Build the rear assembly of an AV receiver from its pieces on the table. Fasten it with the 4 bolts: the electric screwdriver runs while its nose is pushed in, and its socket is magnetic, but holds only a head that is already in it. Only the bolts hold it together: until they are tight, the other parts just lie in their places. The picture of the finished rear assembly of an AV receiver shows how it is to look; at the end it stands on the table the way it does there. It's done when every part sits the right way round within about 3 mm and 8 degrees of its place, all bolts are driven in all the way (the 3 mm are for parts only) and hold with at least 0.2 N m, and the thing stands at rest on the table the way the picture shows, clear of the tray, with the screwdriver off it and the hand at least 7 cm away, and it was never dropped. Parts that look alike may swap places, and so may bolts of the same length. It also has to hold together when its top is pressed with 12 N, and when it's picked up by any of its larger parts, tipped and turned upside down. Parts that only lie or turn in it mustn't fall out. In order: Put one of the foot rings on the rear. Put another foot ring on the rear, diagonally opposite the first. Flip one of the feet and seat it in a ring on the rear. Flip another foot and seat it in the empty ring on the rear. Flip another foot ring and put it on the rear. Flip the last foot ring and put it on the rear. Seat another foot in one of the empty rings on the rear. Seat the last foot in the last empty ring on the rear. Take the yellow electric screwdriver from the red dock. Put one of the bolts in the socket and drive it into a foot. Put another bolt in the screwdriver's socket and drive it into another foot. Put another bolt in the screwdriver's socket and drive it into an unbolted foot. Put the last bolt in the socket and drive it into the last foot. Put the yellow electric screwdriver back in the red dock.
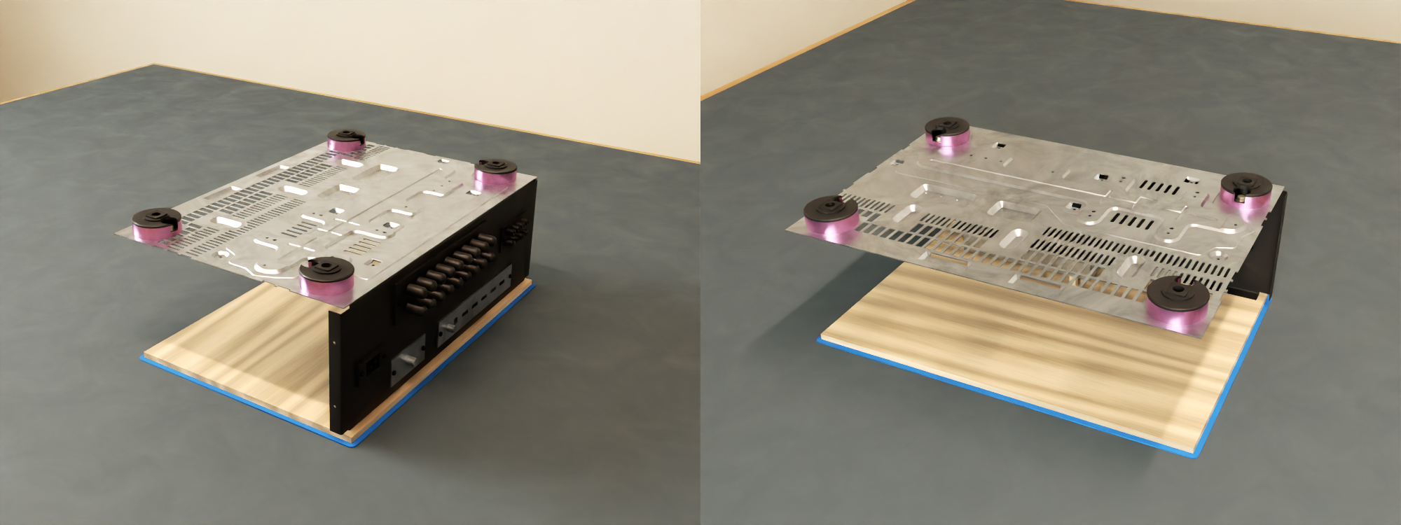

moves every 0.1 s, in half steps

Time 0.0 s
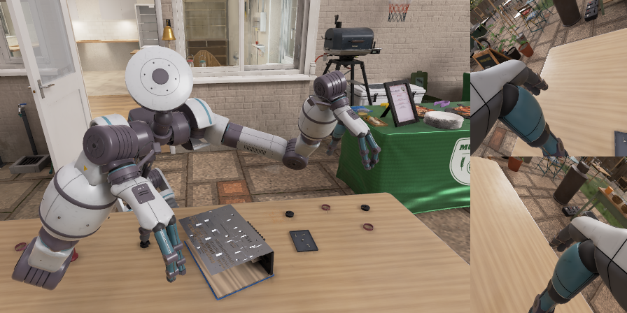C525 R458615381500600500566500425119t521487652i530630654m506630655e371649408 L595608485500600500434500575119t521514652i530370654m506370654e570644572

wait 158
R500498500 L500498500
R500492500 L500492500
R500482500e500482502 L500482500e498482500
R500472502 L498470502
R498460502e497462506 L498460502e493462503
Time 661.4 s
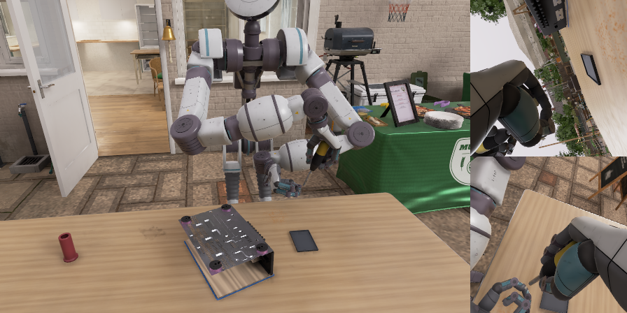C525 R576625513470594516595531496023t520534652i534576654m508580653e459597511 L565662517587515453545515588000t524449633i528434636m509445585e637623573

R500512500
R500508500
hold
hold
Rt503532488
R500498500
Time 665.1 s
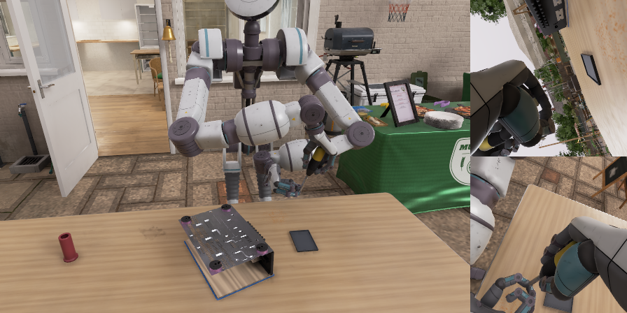C525 R573631514468593516595533497023t520534652i534576654m508580653e456600513 L565662517587515453545515588000t524449633i528434635m509445585e637623573

hold
hold
R500498500
R500500500
hold
hold
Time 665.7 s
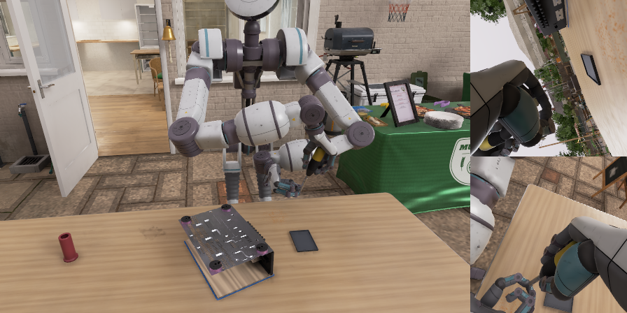C525 R573632514468593516594533497023t520534652i534576654m508580653e456600513 L565662517587515453545515588000t524449633i528434635m509445585e637623573

R498498502
hold
R495498503498498498500
R491498505497500493500
R486496508496496489500
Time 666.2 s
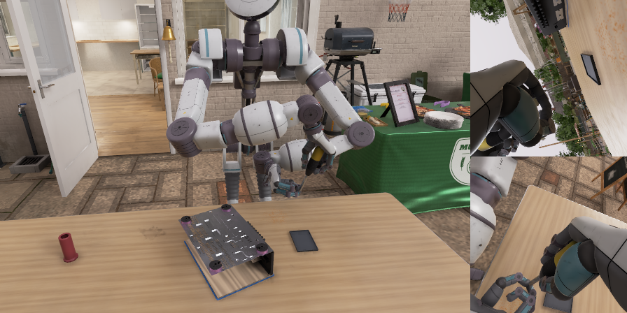C525 R572631514471594515595530497023t520534652i534576654m508580653e455600514 L565662517587515453545515588000t524449633i528434635m509445585e637623573

R486498508498488489500
R491500506502478490500
R494502501505474493500
R495500503505470493500
R496500501507462493500
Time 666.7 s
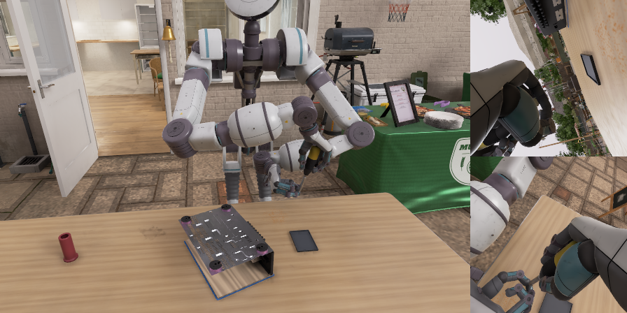C525 R570631515475596511596522518023t520534652i534576654m508580653e451602515 L565662517587515453545515588000t525450634i528434635m509445585e637623573

R498500502507468495500
R498500500500508500500
R502500500491552506500 Lm500500499
R500498500486576508500
R500498500484580507500
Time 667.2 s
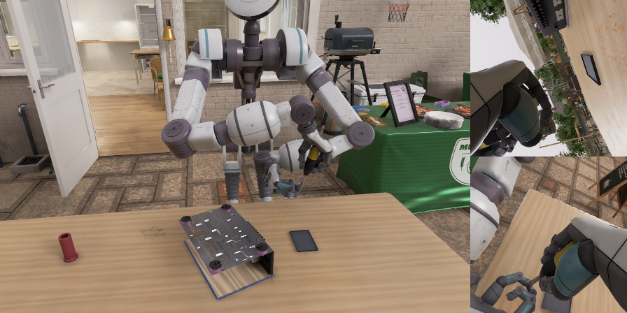C525 R570631515476596513596526492023t520534652i534576654m508580653e450602515 L565662517587515453545515588000t525450634i528434635m509445584e637623573

R500500502483580507500
R504500501482578509500
R504500501482578509500
R502498500483574507500 Li501505497
R498498502485560503500 Lt500496498m500500499
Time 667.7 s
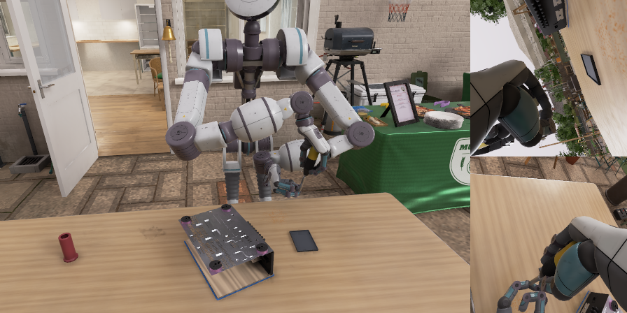C525 R570632515479597515569526432023t520534652i534576654m508580653e453605517 L565662517587515453545515588000t525450634i528434635m509445584e637623573

R495498503488544500500 Lm500499498
R493498505488536498500 Lt500497499m500500499
R491498505489534496500
R491498503490532496500
R491500505491528494500 L500498500t500496498
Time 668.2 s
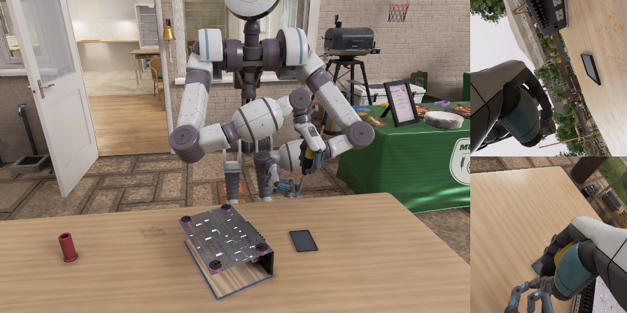C525 R569631516486598512546517413023t520534652i534576654m508580653e455609519 L565662517587515453545515588000t525450634i528434635m509445583e637623573

R491500505491526494500 Lt500495498i501506496m500500499
R489500506491524492500 Li501507496m500499498
R487500506494520491500 Li501506496m500499497
R484500507492518488500 Lt500497498i501504497m500500499
R484500507492518488500 Lm500501501
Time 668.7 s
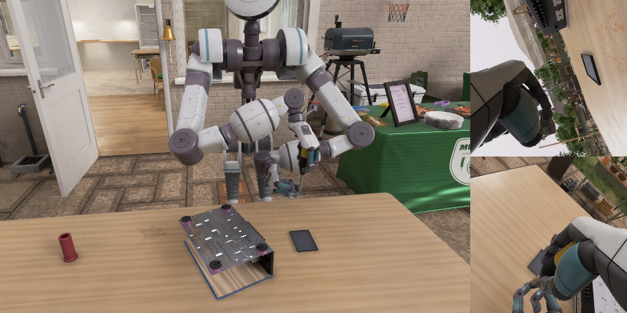C525 R566631517496600507530508405023t520534652i534576654m508580653e453614523 L565662517587515453545515588000t525450634i528434635m509445580e637623573

R484502509492512488500 Lm500501503
R491500506495490493500
R493500505497470495500 Lm500500502
R493500503496462497500
R493502503496456497500
